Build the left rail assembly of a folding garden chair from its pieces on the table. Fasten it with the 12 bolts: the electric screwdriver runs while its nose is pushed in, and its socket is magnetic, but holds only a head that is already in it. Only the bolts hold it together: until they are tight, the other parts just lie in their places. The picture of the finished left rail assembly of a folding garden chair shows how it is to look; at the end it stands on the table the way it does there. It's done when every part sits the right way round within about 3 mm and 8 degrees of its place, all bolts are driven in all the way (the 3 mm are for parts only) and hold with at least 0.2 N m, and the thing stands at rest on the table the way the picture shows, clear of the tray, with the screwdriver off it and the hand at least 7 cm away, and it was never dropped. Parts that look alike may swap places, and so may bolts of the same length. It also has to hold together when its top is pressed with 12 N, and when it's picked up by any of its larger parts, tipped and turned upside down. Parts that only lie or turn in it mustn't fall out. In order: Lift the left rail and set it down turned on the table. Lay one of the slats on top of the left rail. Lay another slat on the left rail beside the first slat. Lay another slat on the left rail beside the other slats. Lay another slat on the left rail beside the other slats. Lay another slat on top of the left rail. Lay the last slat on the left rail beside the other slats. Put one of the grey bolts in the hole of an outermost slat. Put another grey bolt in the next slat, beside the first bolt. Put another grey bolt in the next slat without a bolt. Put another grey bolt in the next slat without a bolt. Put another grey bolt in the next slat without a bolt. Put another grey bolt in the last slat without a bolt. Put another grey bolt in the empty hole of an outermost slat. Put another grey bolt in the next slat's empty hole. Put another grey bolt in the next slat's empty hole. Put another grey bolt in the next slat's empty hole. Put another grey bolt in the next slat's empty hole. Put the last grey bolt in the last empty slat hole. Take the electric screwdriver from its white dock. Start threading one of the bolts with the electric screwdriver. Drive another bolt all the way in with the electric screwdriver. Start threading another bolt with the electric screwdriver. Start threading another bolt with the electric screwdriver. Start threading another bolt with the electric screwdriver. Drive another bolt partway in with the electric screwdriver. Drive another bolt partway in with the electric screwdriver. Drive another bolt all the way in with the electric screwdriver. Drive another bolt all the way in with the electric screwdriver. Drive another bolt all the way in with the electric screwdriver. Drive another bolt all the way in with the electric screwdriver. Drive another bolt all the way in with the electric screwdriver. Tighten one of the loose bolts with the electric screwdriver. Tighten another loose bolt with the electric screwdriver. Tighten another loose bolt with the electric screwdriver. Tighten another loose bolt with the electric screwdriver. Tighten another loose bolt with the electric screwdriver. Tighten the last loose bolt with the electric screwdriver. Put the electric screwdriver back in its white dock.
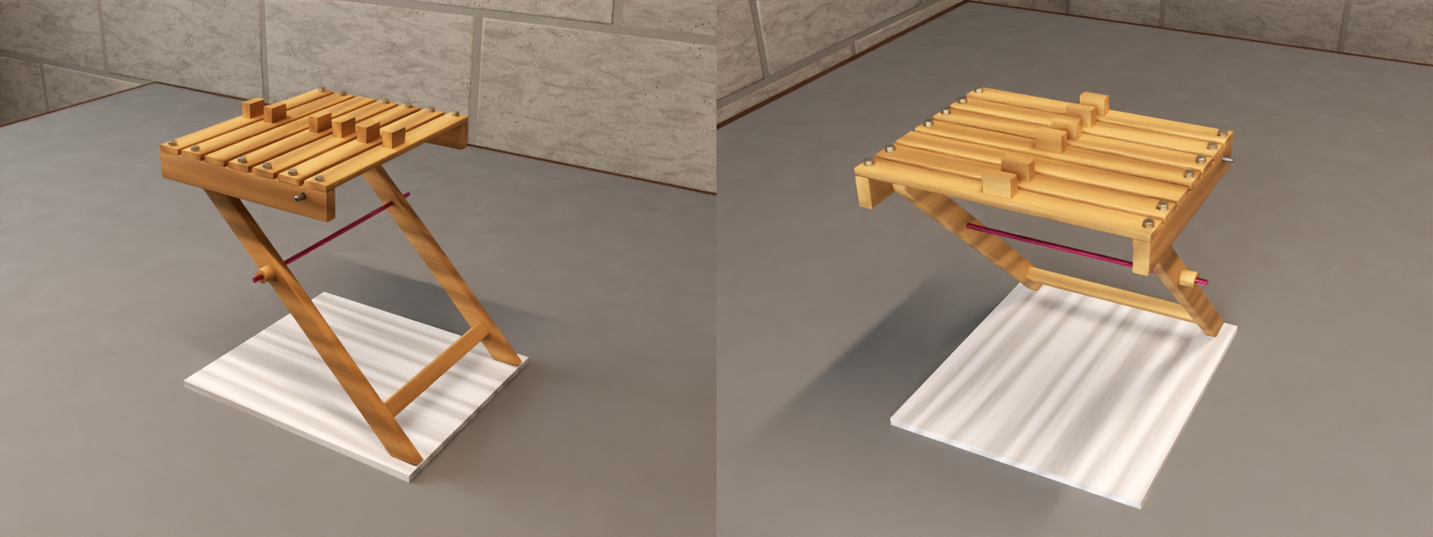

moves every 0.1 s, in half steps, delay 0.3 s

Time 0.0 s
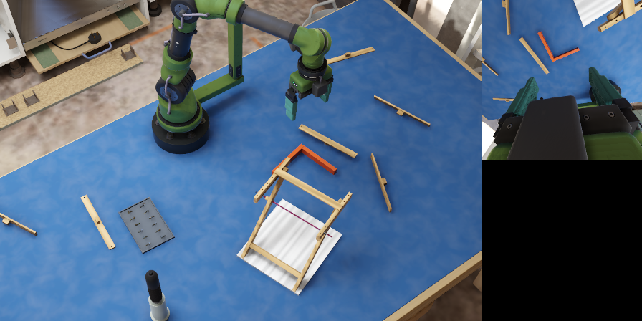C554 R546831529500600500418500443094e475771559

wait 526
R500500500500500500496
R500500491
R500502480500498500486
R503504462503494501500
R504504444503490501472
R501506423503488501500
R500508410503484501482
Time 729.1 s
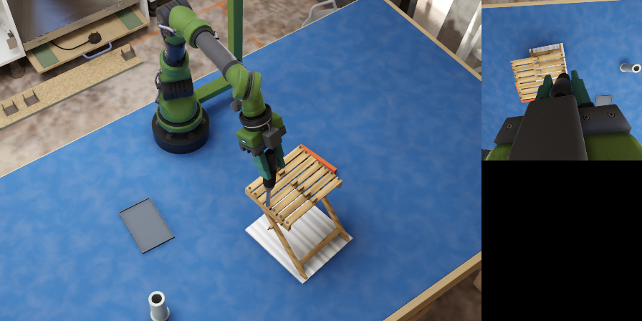C554 R522811466526592472427500431034e467771547

hold
hold
hold
hold
hold
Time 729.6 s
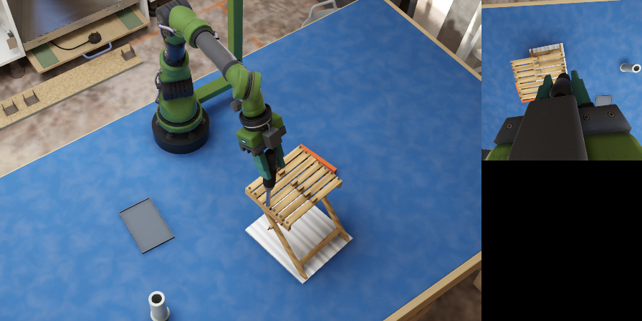C554 R522811466526592472427500431034e467771547

hold
R500504500
R501500502
R508498508496500506500
R518500516489500514500
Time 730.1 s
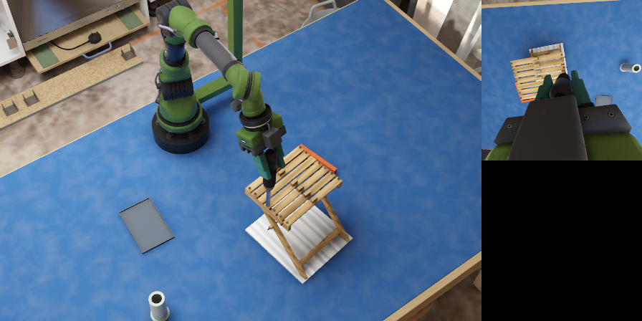C554 R522811466526592472427500431034e467771547

R526502526481500521500
R533506531476500526500
R537510534475500528500
R537514534475500528500
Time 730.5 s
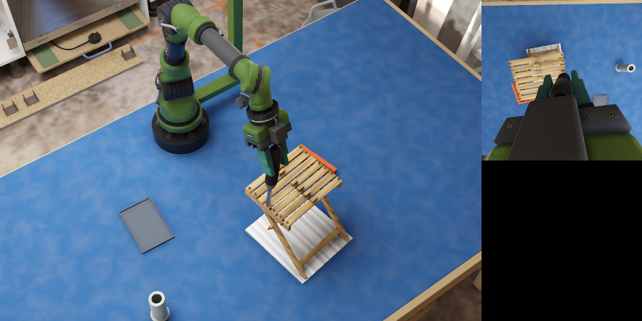C554 R524811468520592466428491432034e467771549

R534516533476500526500
R530516528479500522500
R522512521486500517500
R514506511493500509500
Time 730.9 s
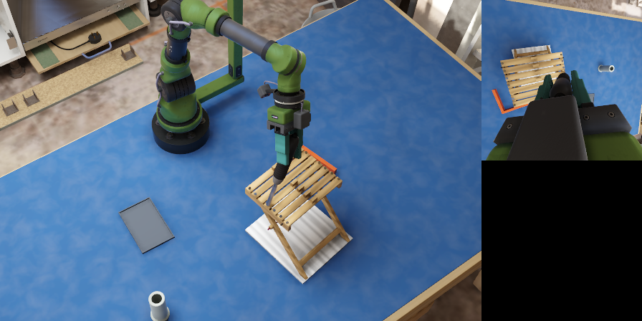C554 R532813476501586449432463436034e470771552

R504498505
R501490502
R495482498503500497500
R485474496507500491500
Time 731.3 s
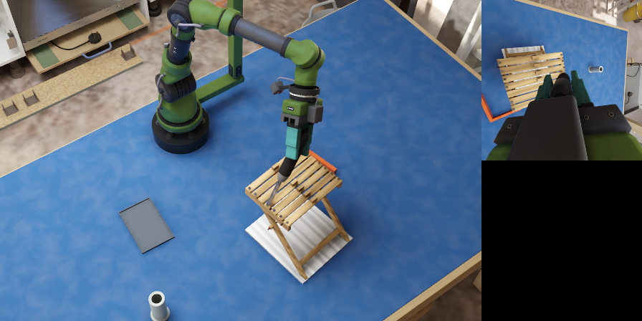C554 R536815479492580440437450441034e473771552

R473470494513500485500
R463472494518500481500
R457478497521500478500
R454480498522500475500
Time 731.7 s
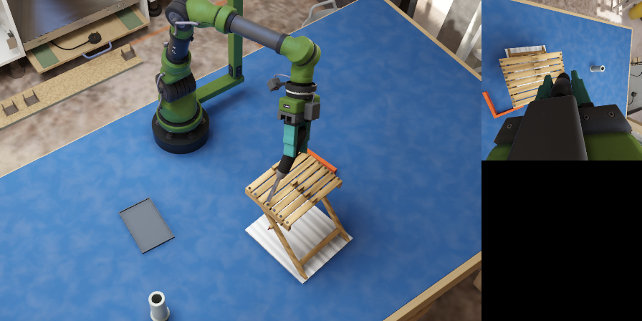C554 R534811479496583444435455439034e472771553

R453486497522500475500
R455490496523502477500
R461494495519500479500
R469496494516500482500
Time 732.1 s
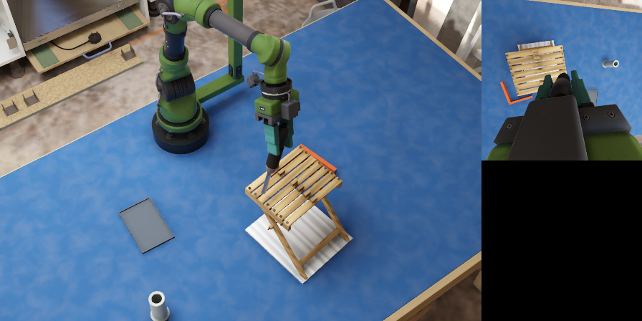C554 R525807478511590458429478433034e467770557

R478500494510500489500
R489504496
R497506499
R500504500
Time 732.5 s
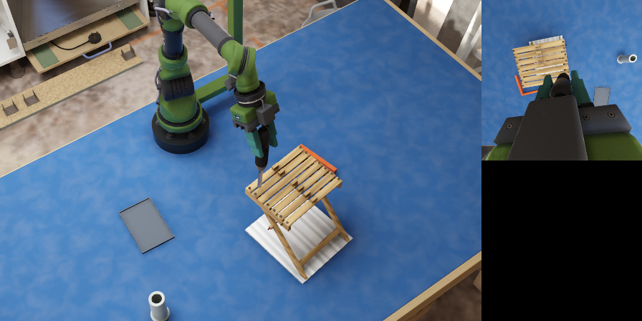C554 R517806477524592471427498432034e464769559

R500502500
R500500500
R500500500502500499500
hold
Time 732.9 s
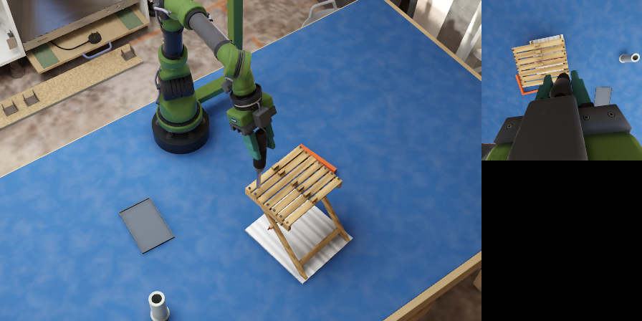C554 R516807477525592471427499432034e464769559

R500498500
hold
hold
hold
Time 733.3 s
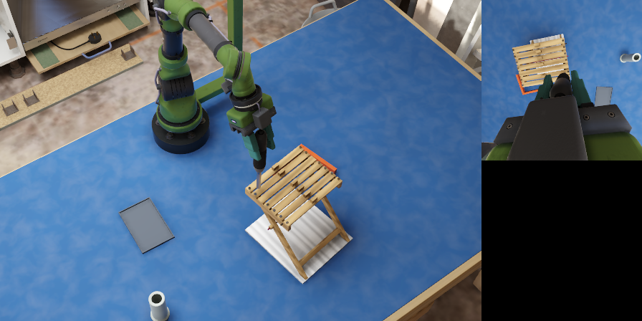C554 R516807477525593472427499432034e464769559

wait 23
R497498499
R495500493
R493502490
R493502490
R493502490
R493502490
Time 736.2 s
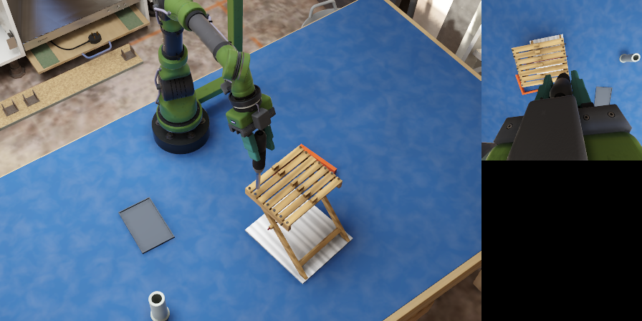C554 R516808476525593472427499432034e464769558

R495502493
R497502497
R499504498
R500502500
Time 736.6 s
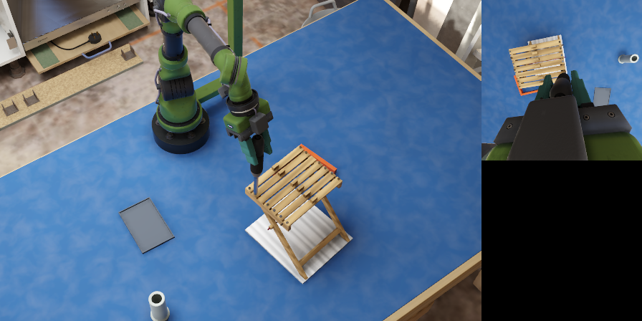C554 R515808474525593472427500432034e464770557

R501502502
R501502502
R500504500
R500504500
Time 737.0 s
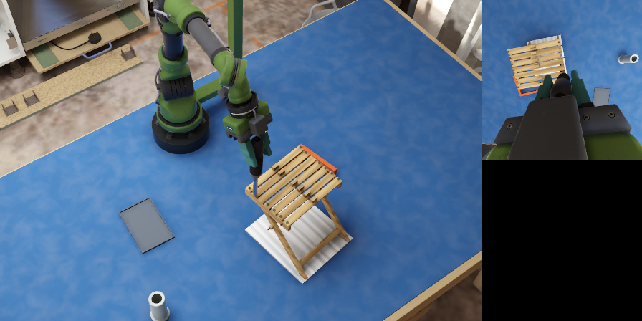C554 R514809473525593472427499432034e464770557

R500506500
R500508500
R499510498503500501500
R500512491509500500500
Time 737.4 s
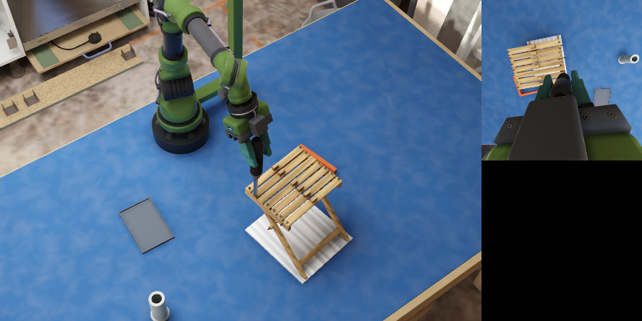C554 R514810473526593472427499432034e464770557

R500512485513500501500
R501512482516500502500
R501510487
R498508501500502500500
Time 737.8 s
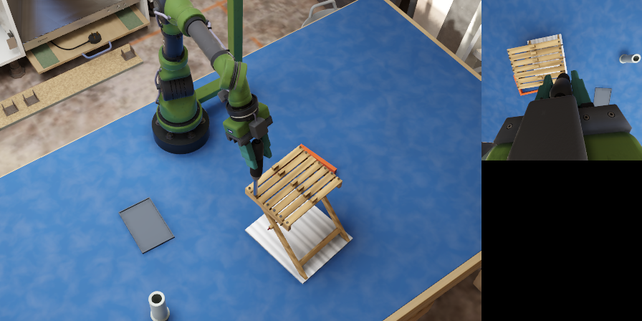C554 R514810472525593475427501432034e464770556

R497506514491500500500
R500504520487500499500
R501504517487500501500
R500508509494500501500
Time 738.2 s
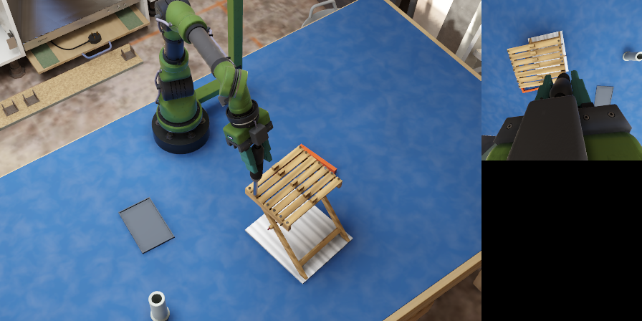C554 R514811471525594479427504432034e466771551

hold
R500508500
hold
hold
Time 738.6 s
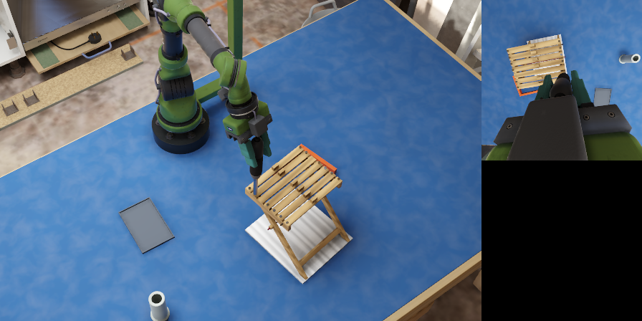C554 R514811474526592472427499432034e464770558

hold
hold
hold
hold
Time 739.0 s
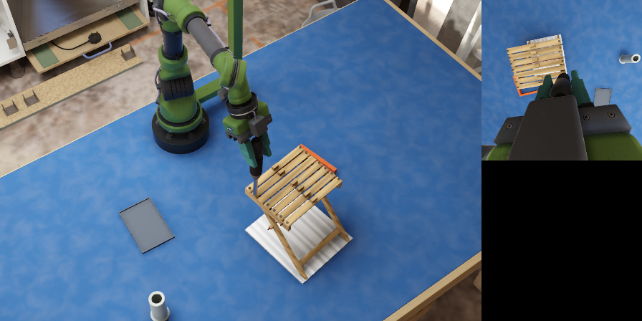C554 R514811474526592472427499432034e464769558

hold
hold
hold
hold
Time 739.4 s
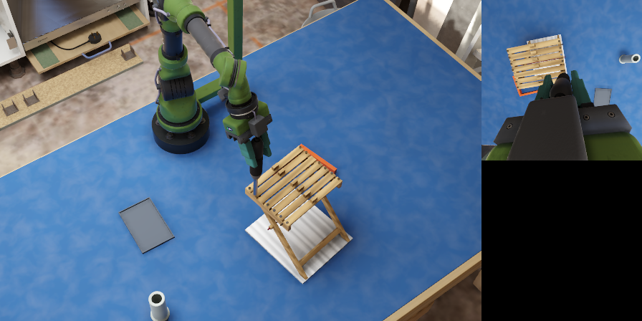C554 R514811474526592472427499432034e464769558

hold
hold
hold
hold
